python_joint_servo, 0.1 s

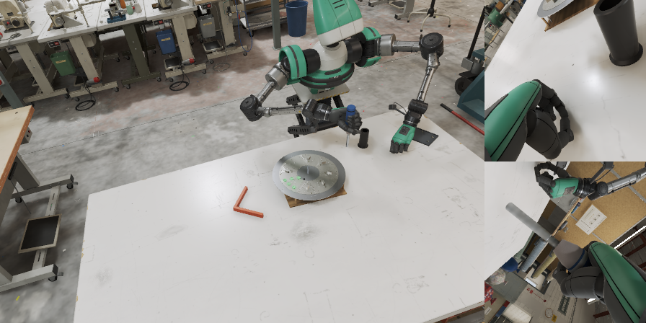R joints 57 59 -36 115 85 -27 -103, 633 -141 237, 98 18 -9, -19 98 -12, 0, tips 35 64 103, 20 37 69, 6 36 69, -9 32 64, -22 30 62. L joints 119 42 -126 95 115 -28 -23, 574 101 0, 1 0 -100, -50 87 0, 0, tips 17 -39 105, 19 -52 107, 7 -44 67, -10 -42 60, -21 -40 55. Torso joints 149. Base. Camera 1561 -770 1064, -75 12 -66, 26 96 -13
right.servo_j([0.988, 1.033, -0.625, 2.007, 1.480, -0.475, -1.806])
right.gripper.move(0.000)
right.move_thumb(0.035, 0.064, 0.103)
right.move_index(0.020, 0.037, 0.069)
right.move_middle(0.006, 0.036, 0.069)
right.move_ring(-0.009, 0.032, 0.064)
right.move_little(-0.022, 0.030, 0.062)
left.servo_j([2.081, 0.729, -2.195, 1.664, 1.999, -0.485, -0.408])
left.gripper.move(0.000)
left.move_thumb(0.017, -0.039, 0.105)
left.move_index(0.019, -0.052, 0.107)
left.move_middle(0.007, -0.044, 0.067)
left.move_ring(-0.010, -0.042, 0.060)
left.move_little(-0.021, -0.040, 0.055)
torso.move(0.149)
base.move(0.000, 0.000, 0.000)

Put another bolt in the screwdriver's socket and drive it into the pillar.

right.servo_j([1.005, 0.933, -0.670, 1.927, 1.486, -0.499, -1.780])
right.move_thumb(0.034, 0.066, 0.102)
right.move_index(0.020, 0.043, 0.055)
right.move_middle(0.006, 0.043, 0.057)
right.move_ring(-0.011, 0.042, 0.055)
right.move_little(-0.021, 0.039, 0.049)
left.servo_j([2.077, 0.748, -2.162, 1.677, 1.994, -0.515, -0.495])
left.move_thumb(0.018, -0.043, 0.103)
left.move_index(0.020, -0.048, 0.105)
left.move_middle(0.007, -0.044, 0.066)
left.move_ring(-0.010, -0.042, 0.059)
left.move_little(-0.021, -0.040, 0.054)
